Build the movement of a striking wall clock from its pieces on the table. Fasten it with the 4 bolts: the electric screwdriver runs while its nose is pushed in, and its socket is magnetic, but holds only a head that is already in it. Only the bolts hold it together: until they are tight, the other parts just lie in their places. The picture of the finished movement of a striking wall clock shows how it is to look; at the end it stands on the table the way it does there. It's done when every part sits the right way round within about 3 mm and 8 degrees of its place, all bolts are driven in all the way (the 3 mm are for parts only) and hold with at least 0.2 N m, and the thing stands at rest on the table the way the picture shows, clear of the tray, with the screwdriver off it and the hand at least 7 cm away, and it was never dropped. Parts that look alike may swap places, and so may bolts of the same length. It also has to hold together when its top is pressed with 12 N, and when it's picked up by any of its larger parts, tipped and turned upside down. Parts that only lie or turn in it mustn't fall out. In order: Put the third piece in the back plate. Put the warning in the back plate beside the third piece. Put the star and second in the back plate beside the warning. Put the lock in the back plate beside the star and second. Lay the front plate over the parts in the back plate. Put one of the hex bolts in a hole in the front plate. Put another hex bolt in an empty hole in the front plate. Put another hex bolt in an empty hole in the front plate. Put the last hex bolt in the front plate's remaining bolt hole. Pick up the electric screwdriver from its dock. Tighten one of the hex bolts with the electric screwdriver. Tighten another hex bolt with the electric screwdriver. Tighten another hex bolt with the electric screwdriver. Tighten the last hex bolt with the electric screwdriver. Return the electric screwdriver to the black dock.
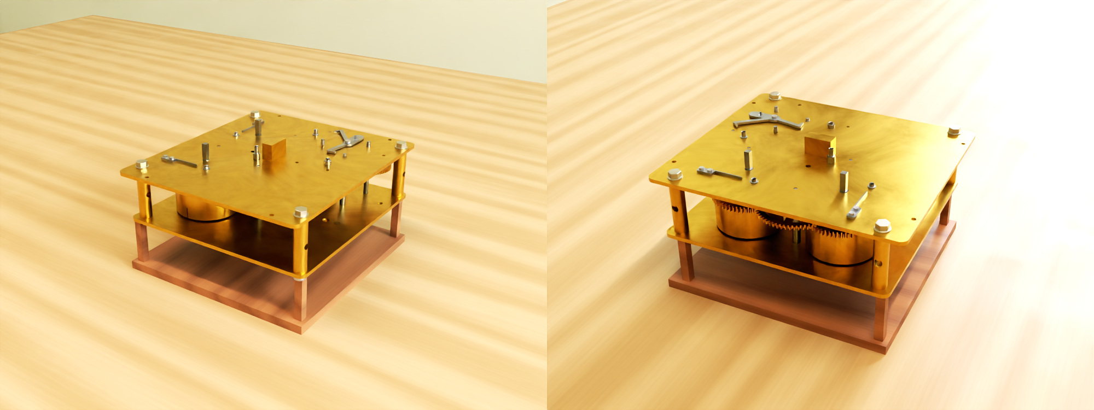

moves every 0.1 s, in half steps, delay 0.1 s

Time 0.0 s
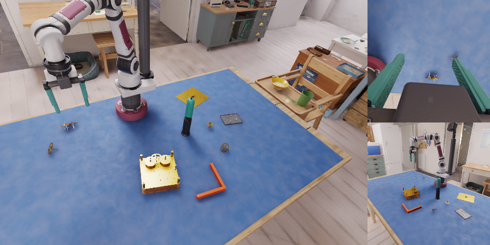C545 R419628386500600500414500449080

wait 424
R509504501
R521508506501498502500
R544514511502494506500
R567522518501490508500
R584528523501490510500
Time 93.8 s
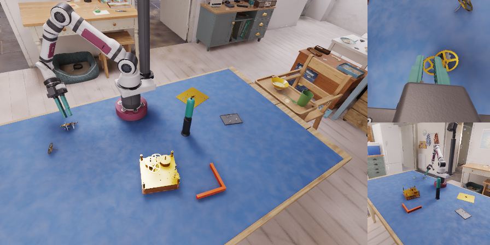C545 R380687435542568440410541483016

R489528491
R502520487
R503510491
R501504497501500502500
hold
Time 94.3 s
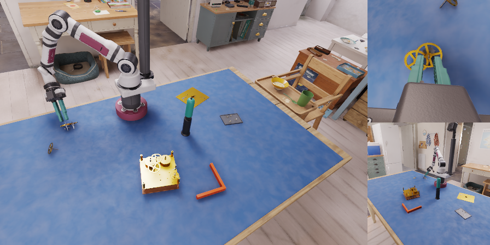C545 R376693434539566436409538484016

hold
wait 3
R501502497
R503504495
R506508492
R507512489
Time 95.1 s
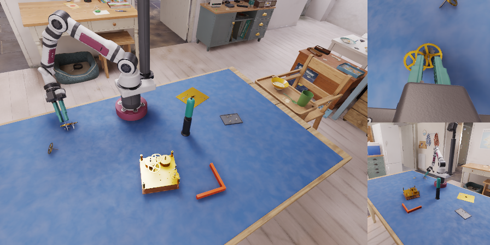C545 R376694433539566436409538484016

R506510492
R504506494
R503504497
hold
hold
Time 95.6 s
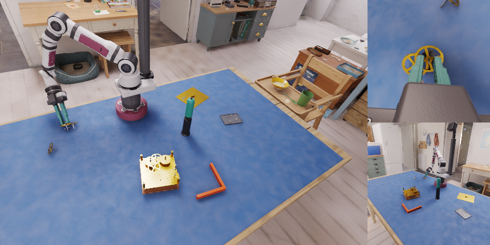C545 R377696431539566436409538484016

R498500501500500500484
hold
R500500500
hold
R499498498
R499492498
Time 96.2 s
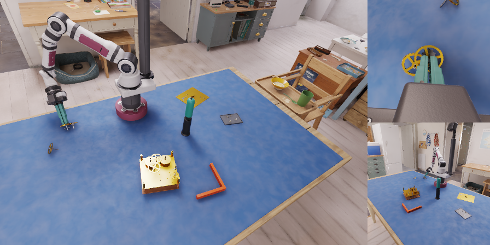C545 R377696431539566436409538484003

R502486499
R502478499
R500474500
R500478500
R500486500
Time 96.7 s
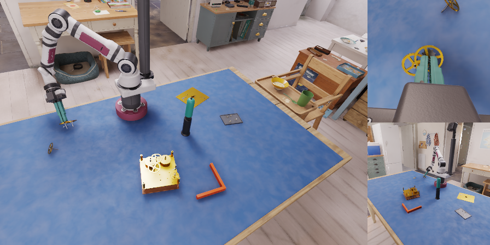C545 R377692431538566436409537484003

hold
hold
hold
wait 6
R509498497501498502500
R522496490504494501500
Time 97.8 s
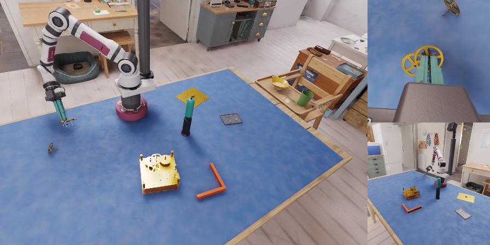C545 R378690431539566436409537484003

R544492481509488501500
R570486470513482502500
R587484462518478502500
R592482461518476504500
R593480462516476505500
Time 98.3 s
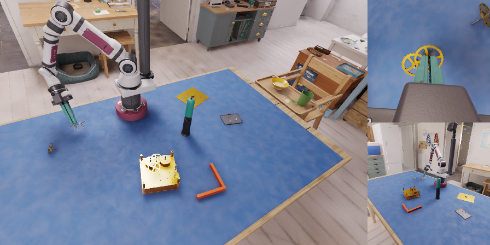C545 R397686422545576453411537474003

R593478462516476505500
R593476462515476506500
R593476462513476508500
R592476461511478509500
R590472459512478511500
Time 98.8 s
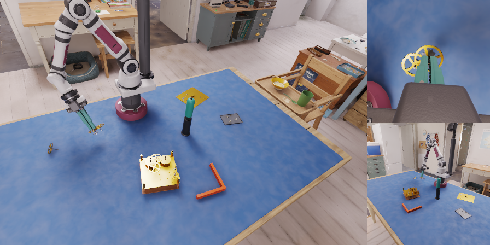C545 R423680411546585476415534460003

R589470457512478511500
R589472457510480509500
R589474457508480512500
R589472457506478513500
R592472459504478513500
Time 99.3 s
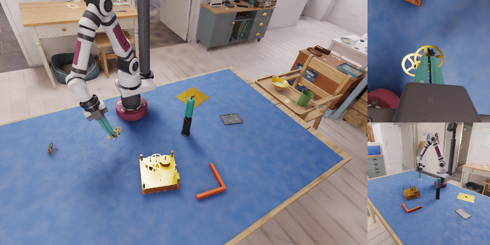C545 R444674400537592493419529448003

R590474459504480513500
R589474457503480514500
R588476455500480513500
R590478455500480513500
R590482455499478515500
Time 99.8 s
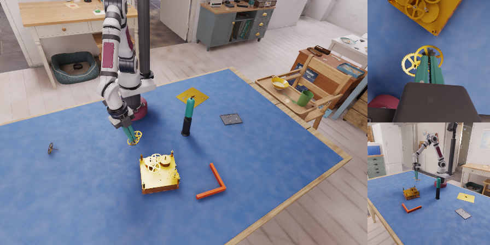C545 R469667388523597503427519434003

R592486452497478516500
R592492452496480514500
R592498452494480513500
R591504450492480513500
R581514454491482511500
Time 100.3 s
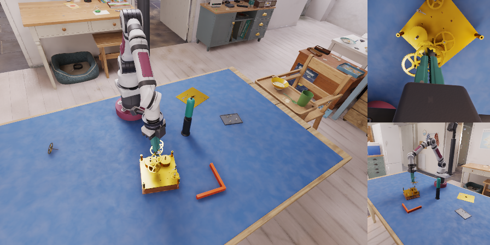C545 R494665376506600504440507420003

R566526463492486509500
R542536475493490504500
R519540487
R505534496
R499524498
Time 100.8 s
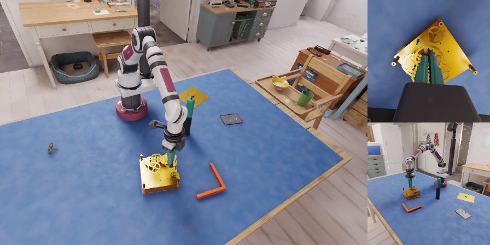C545 R506673369500600500448499415003

R500514500
hold
R500500500
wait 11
R500502500
R500506500500502500500
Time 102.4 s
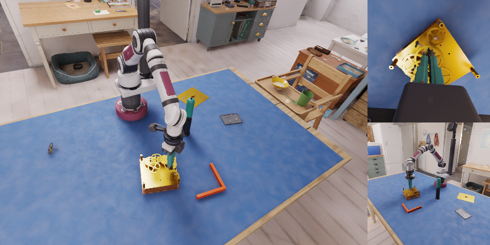C545 R506676369500600499448499415003

R500512500
R500516500500502500500
R500516500
R500516500
R500516500
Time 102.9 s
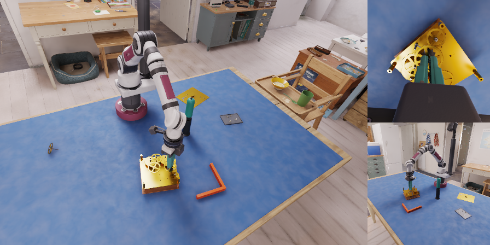C545 R506680369500600499446499416003

R500514500
R500508500
R500504500
hold
hold
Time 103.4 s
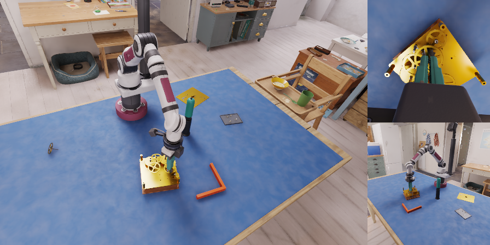C545 R506682368500600499446499416003

R500500500
hold
hold
hold
hold
hold
hold
hold
hold
hold
hold
hold
R500502500
R498504501
hold
R500500500
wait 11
R500504500
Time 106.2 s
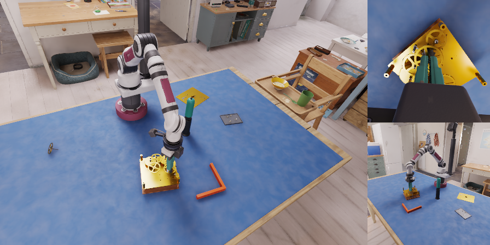C545 R506683369500600499446499416003

R500506500
R500504500
hold
hold
hold
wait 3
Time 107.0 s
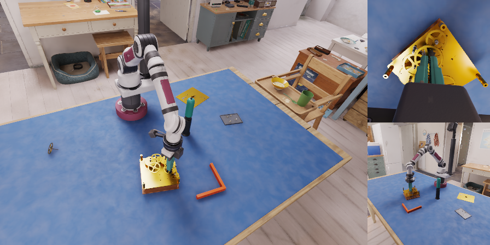C545 R506684368500600499446499416003

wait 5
R500500500500500500509
hold
R500500500500500500515
R500500500500500500505
R500500500500500500497
hold
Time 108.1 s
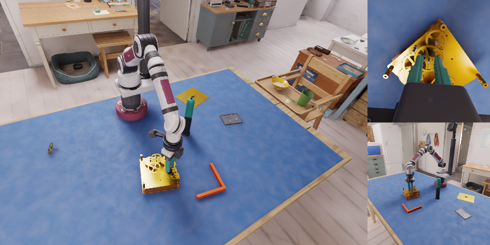C545 R506684368500600499446499416018

hold
hold
R500500500500500500497
hold
hold
